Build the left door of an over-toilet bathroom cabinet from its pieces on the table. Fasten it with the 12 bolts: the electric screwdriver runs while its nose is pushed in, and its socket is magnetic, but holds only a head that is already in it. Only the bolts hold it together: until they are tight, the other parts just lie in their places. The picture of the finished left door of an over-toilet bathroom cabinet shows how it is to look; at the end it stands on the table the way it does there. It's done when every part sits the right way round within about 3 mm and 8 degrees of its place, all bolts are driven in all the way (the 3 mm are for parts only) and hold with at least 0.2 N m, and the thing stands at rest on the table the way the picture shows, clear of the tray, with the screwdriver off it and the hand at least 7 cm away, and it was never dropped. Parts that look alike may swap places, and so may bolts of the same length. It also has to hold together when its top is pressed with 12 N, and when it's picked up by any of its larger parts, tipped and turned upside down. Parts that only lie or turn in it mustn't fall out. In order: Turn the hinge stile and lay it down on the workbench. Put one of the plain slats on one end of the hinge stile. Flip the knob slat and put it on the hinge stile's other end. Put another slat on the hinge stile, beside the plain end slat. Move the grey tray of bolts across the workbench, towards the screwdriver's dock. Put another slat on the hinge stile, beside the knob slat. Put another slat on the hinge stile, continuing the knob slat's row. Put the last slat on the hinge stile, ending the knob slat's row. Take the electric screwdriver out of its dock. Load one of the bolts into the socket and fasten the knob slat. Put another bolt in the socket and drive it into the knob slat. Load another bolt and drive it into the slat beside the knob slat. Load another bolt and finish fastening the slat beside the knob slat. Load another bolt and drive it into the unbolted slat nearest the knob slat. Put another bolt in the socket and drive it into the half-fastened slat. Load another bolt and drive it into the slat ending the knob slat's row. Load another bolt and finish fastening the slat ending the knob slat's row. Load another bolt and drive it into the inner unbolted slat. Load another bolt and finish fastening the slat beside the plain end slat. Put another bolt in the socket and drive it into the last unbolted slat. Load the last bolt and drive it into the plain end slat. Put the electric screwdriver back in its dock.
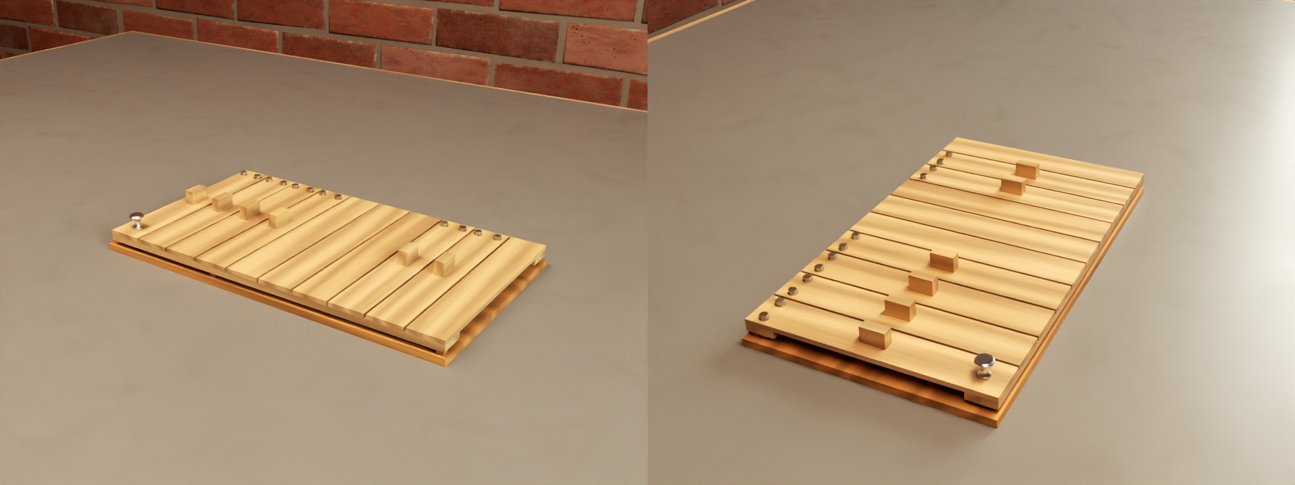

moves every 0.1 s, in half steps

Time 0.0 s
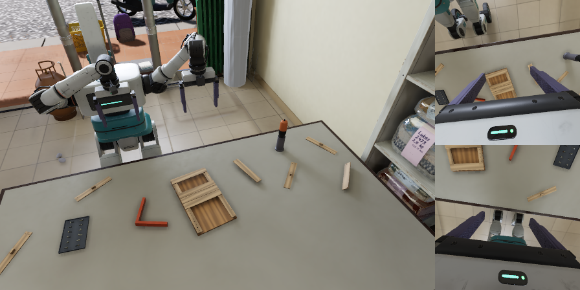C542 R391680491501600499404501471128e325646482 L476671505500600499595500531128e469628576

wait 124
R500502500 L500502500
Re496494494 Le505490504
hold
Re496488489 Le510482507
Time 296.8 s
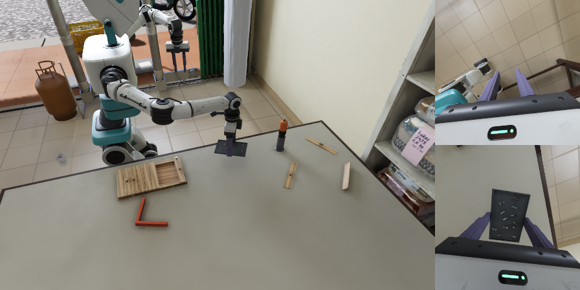C542 R510726499499600500521501598096e444648466 L438694639500600500600500499043e388627695

R500494500500502500500
R500494500500506500500
R501498498500514500500
R502500496500526500500
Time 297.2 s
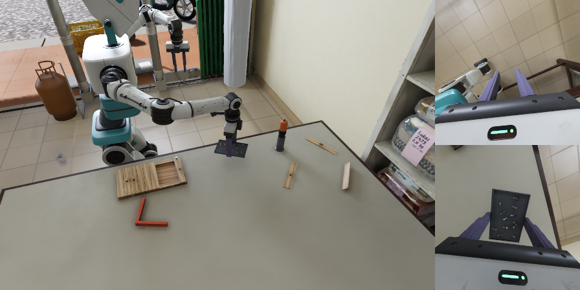C542 R511726498499600500527501596096e444649466 L438694639500600500600500499043e388627695

R502504494500536500500
R504506495500546500500
R504508495498552499500
R504506495499552497500
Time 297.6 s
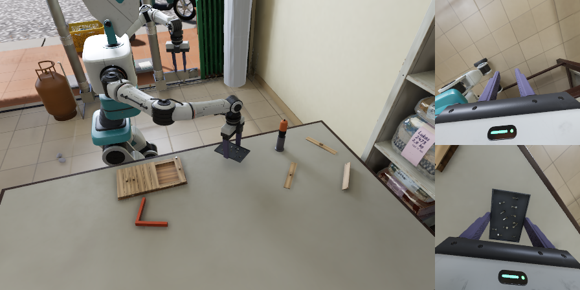C542 R512729497499600500561501579096e444650466 L438694639500600500600500499043e388627695

R503506493500552500500
R503506493500552500500
R504506495500552500500
R503508493500552500500
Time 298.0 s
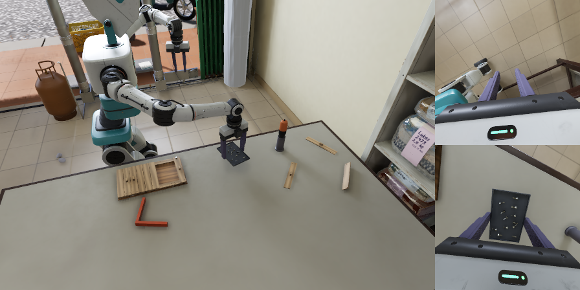C542 R513732496499600500588501548096e445651467 L438694639500600500600500499043e388627695

R503510493500548500500
R502514494500542500500
R503520497500532500500
R502528501498520499500
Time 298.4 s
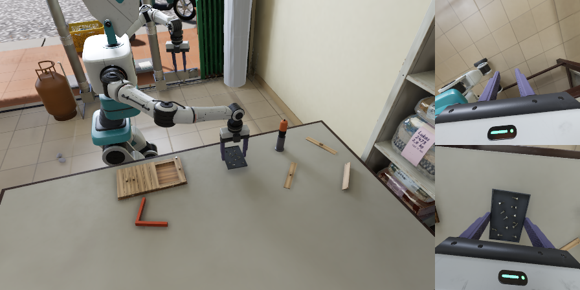C542 R514738495498600501598501521096e445653468 L438694639500600500600500499043e388627695

R501532503499512497500
R499532502
R500528500500500500500
R500522500
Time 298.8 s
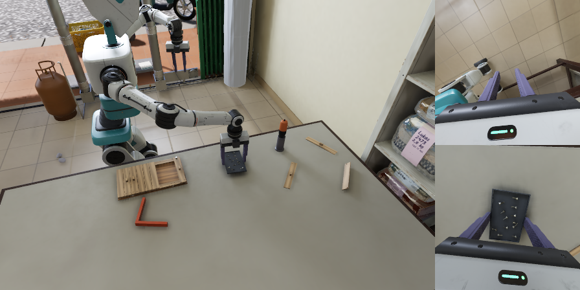C542 R514745495499600501599501517096e446656470 L438694639500600500600500499043e388627695

R500514500
R500508500e504500506
R500502500
R499498502
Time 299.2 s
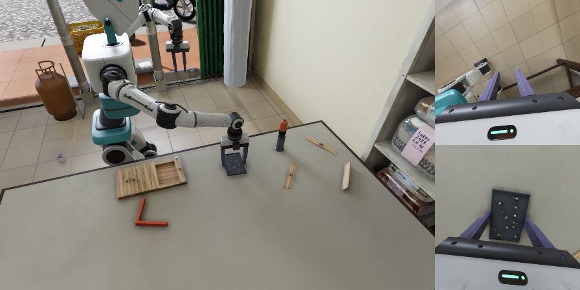C542 R514749495499600501599501517096e447657471 L438693639500600500600500499043e388627695

R497498501
R498496499
hold
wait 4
R500500500500500500522
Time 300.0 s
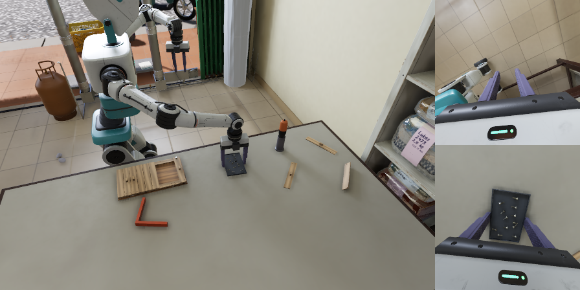C542 R514749495499600501599501517096e447658471 L438694639500600500600500499043e388627695

hold
hold
hold
hold
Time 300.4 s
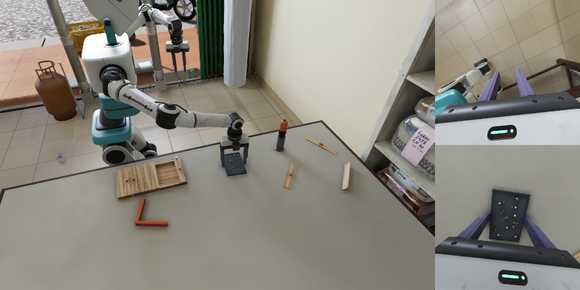C542 R514749495499600501599500517111e447658471 L438694639500600500600500499043e388627695

R498502499
hold
hold
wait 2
R500496500
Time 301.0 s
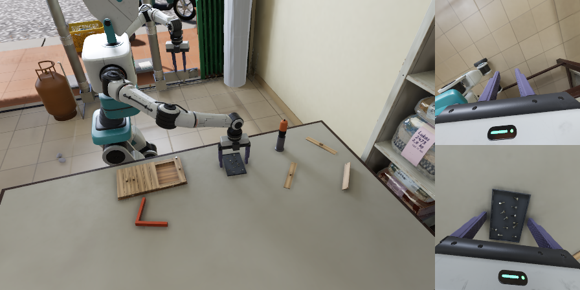C542 R514749495499600501599501517118e447658471 L438694639500600500600500499043e388627695

R500490500
R500478500
R500464500
R500454500
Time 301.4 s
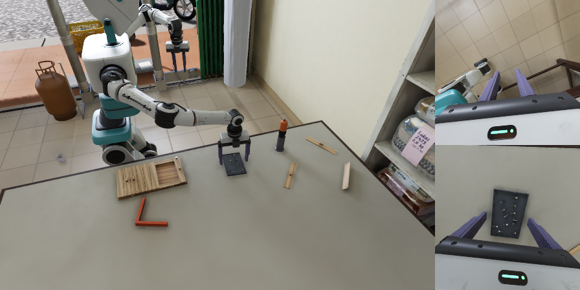C542 R514743495499600501599500517118e446656469 L438694639500600500600500499043e388627695

R499452502
R499460502
R498472499
R500484500
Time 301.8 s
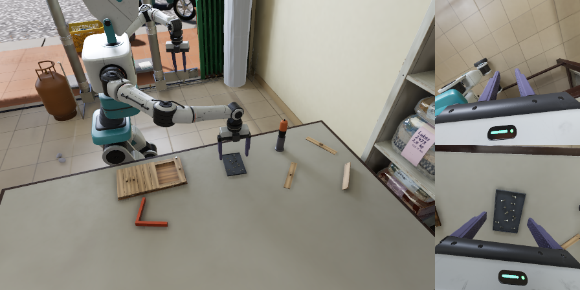C542 R514735495499600501599500517118e445652468 L438694639500600500600500499043e388627695

hold
hold
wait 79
R497498501
R494490504
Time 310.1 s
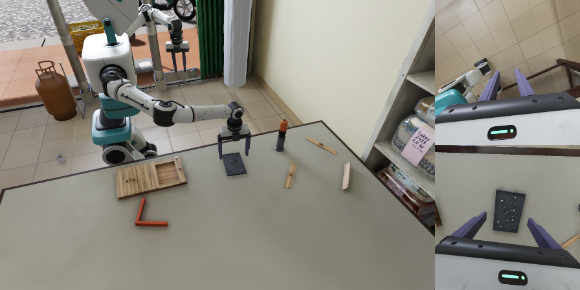C542 R513735495499600501599501517118e445652467 L438694639500600500600500499043e388627695

R490478509
R480462517
R470446524
R465434531
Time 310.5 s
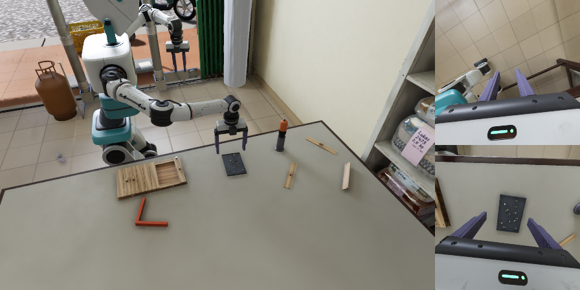C542 R509727499500600501599500517118e443649464 L438694639500600500600500499043e388627695

R462428534499500502500
R460426533
R460426533
R458426537
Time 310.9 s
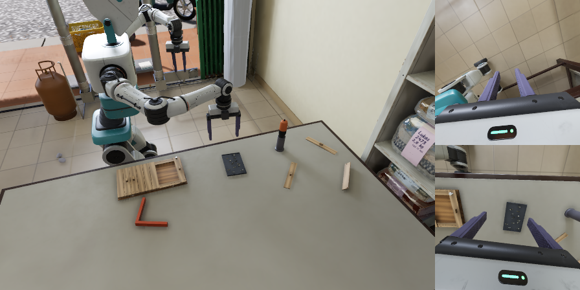C542 R501711506500600501599500517118e440645461 L438694639500600500600500499043e388627695

R459428535
R465438531e497474501
R470450524
R480464517
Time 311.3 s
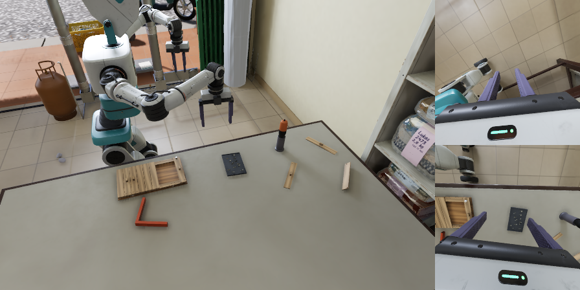C542 R493697513500600501599500517118e439640461 L438694639500600499600500499043e388628695

R487478510
R494490504
R499498502
hold
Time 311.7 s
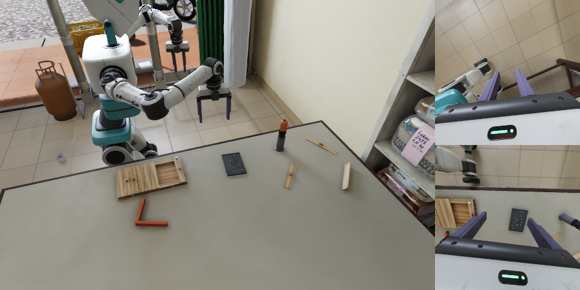C542 R491694514499600501598501517118e439639461 L438694639500600500600500499043e388628695

hold
hold
hold
B505500500
B516500500
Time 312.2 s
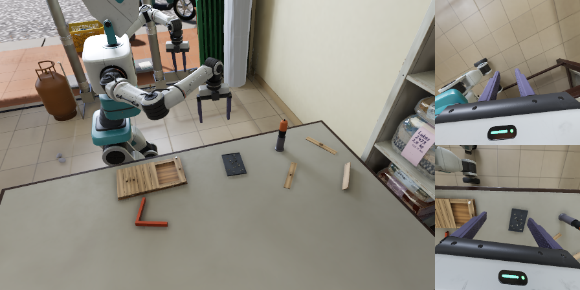C542 R491694514499600501598501517118e440639461 L439693639501600500600499499043e388628695

B528500500
B539500500
B548500500
B555500500
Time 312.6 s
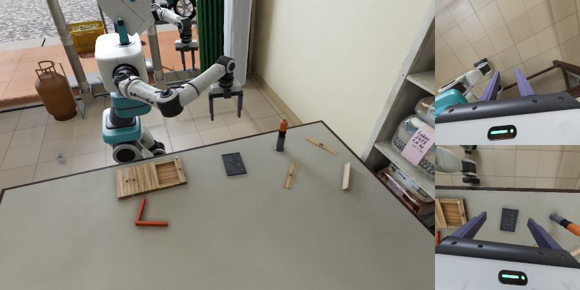C542 R507694519499600501598501517118e455639466 L454693644501600500600499499043e404628700

B560500500
B564500500
B564500500
B562500500
